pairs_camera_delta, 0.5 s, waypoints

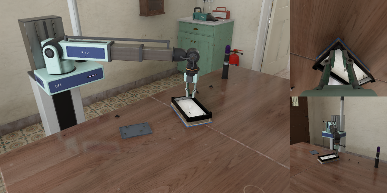R 260 -12 1335, 5 89 45, 89 16 -42, 22. Base. Camera 658, -5 -89 -44

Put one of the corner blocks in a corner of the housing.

position x=+1 y=-1 z=+2 grip=-15 | base forward=+0 left=+0 turn_left=+0.0
